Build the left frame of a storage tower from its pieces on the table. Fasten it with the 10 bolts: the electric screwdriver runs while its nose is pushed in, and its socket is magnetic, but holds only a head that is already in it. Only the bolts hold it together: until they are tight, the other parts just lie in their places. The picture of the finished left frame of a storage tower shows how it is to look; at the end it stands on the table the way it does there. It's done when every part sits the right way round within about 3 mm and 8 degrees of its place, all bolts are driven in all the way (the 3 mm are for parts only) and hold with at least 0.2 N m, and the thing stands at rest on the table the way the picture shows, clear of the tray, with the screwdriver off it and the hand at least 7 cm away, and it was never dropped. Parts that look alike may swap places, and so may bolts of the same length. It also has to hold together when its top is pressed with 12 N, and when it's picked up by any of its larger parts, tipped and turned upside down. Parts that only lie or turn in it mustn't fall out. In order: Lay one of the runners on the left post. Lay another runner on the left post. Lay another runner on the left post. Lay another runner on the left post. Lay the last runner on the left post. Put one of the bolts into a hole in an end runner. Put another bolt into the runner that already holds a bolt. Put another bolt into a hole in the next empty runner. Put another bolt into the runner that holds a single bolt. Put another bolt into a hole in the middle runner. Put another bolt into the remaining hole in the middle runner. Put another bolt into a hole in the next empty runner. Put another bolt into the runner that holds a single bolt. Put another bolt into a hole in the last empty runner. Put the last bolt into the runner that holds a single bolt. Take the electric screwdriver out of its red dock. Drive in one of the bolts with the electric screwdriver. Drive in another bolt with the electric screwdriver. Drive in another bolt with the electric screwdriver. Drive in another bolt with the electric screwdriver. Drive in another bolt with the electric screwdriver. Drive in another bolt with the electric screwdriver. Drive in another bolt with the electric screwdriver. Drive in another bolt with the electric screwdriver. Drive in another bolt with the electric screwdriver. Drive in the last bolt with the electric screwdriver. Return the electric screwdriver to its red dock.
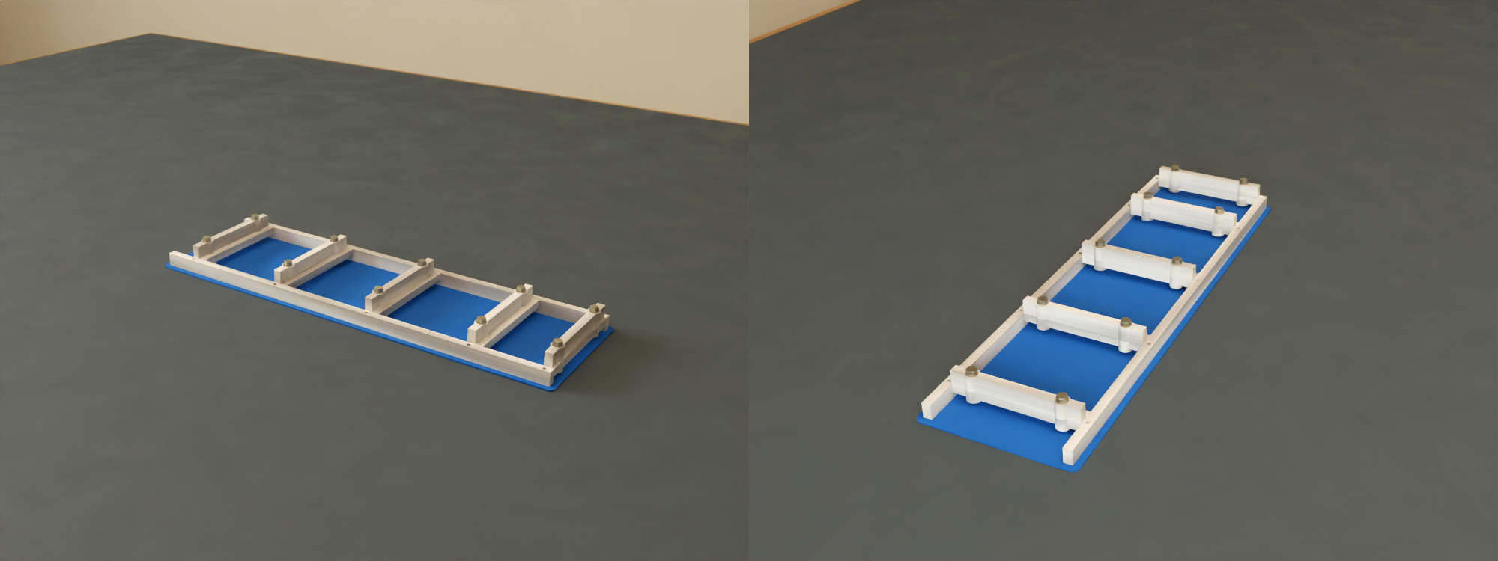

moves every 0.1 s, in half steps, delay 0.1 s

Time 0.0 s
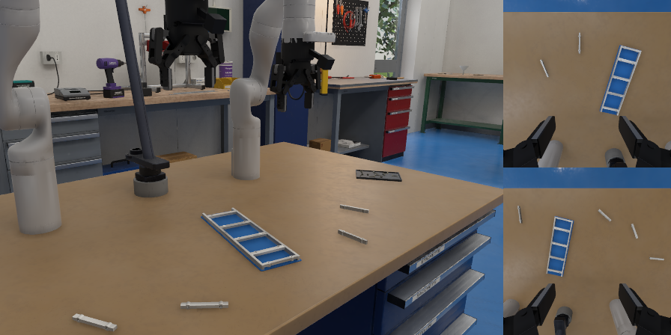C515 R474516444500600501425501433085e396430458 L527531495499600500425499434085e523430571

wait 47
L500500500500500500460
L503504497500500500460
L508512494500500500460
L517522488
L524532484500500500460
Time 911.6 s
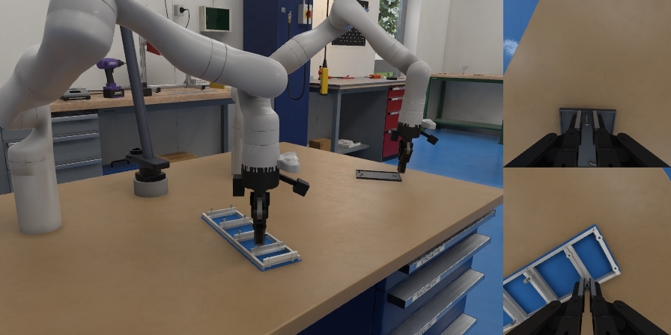C515 R507591447499600501496501400006e439488412 L630593594492600501481500402013e579467621

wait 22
R500502500
R500504500
R497506500
R497506500
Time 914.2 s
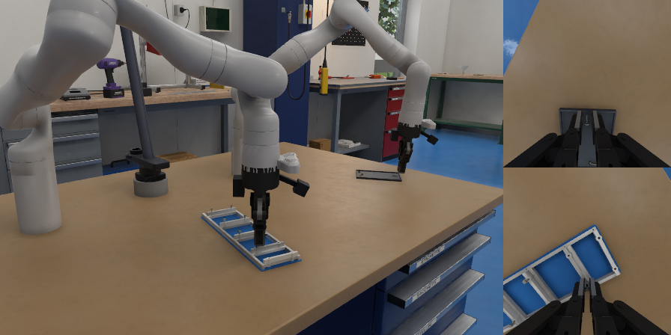C515 R507591447499600501496501400006e439488412 L630593594492600501481500402013e579467621

R500506500
R500506500e500510494
R500506500
hold
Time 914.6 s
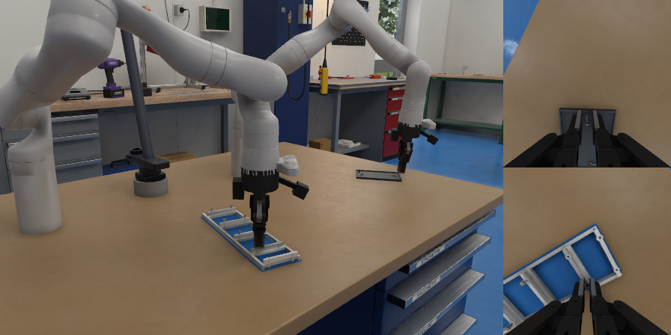C515 R507593447499600501496501400006e440489411 L630593594492600501481500402013e579467621

R499504499
hold
hold
hold
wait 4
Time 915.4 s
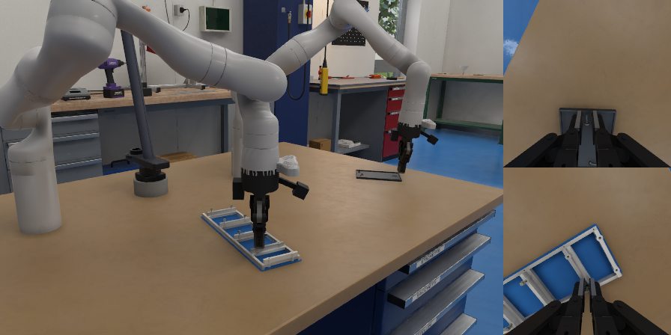C515 R507593447499600501497501400006e440490411 L630593594492600501481500402013e579467621

hold
hold
hold
hold
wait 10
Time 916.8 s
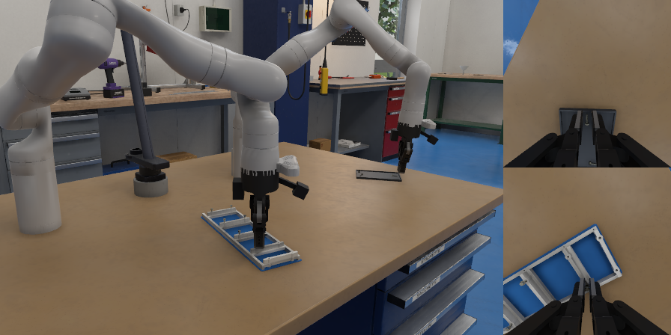C515 R507593447499600501496501400006e440490411 L630593594492600501481500402013e579467621

hold
hold
hold
hold
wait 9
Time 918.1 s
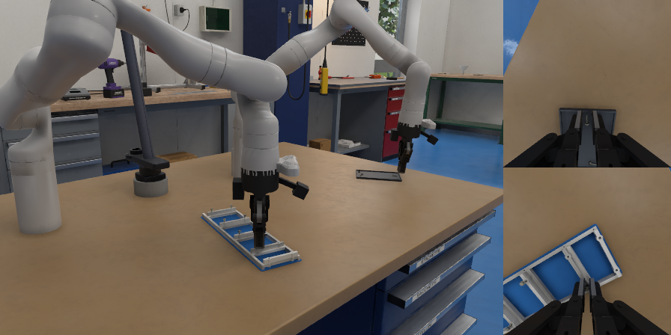C515 R507593447499600501496501400006e440490411 L630593594492600501481500402013e579467621

hold
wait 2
R499504499500502500500
R499504499500514500500
R499504499500528500500
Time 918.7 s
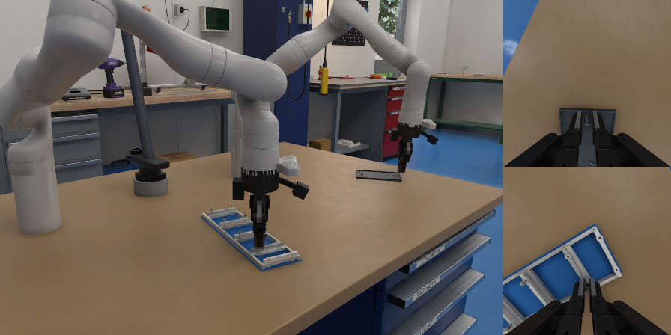C515 R507593447500600502496502400006e439490411 L630593594492600501481500402013e579467621

R500504497500544500500e504462525
R498504496499556501500e506438547
R498504496499560501500e509430558
R498504496500560500500e506436558
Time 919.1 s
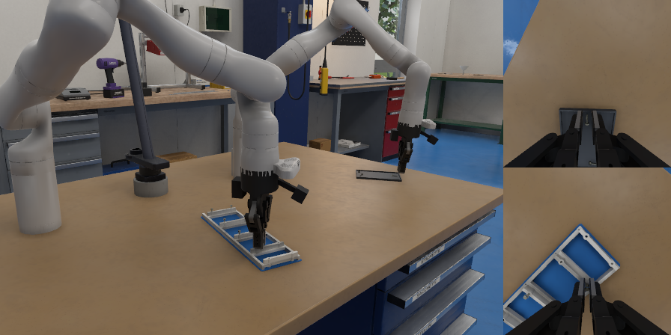C515 R507593447500600502467502406006e440482416 L630593594492600501481500402013e579467621

R498504496500562500500
R497504494497562500500
R496504496497560500500
R496504496499560499500
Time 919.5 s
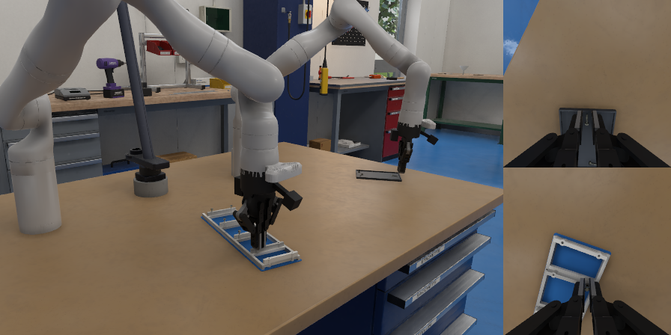C515 R507593446500600502429502430006e441472425 L630593594492600501481500402013e579467621

R496504496500562500500
R497504497499562501500
R496504499499560501500
R496504499500560500500
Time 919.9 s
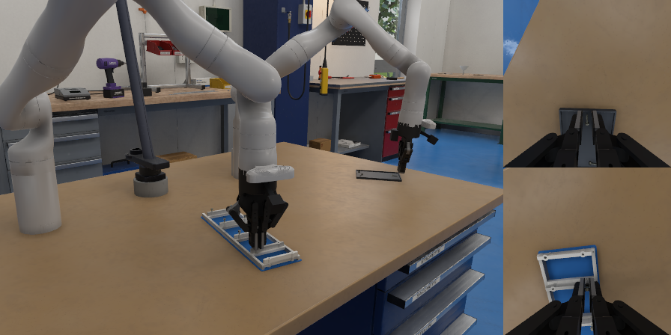C515 R506593445501600502405501468006e441469429 L630593594492600501481500402013e579467621

R496504499500560500500
R496504499499560501500
R494504500497562500500
R494504500497562500500
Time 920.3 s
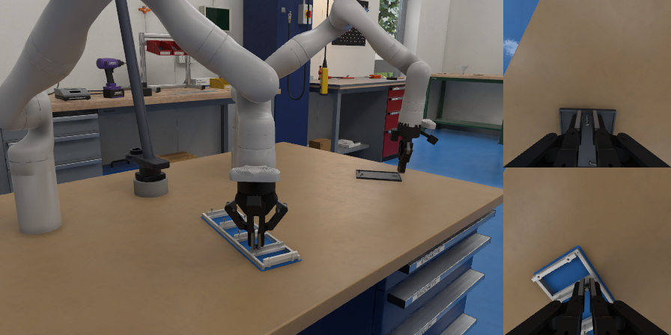C515 R504593445501600501401501513006e442465434 L630593594492600501481500402013e579467621

R494504500499560501500
R496504499500560503500
R496504502500562500500
R496504502499562501500
